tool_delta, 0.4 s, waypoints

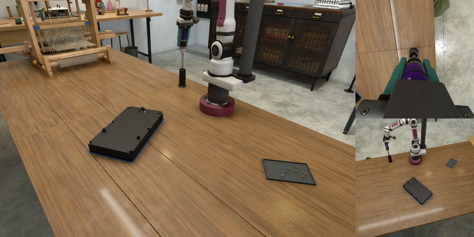R 28 291 1277, -10 98 17, 86 0 51, 34. Camera 538, 1 52 86, 100 -1 0

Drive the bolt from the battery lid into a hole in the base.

R498461465505500475490
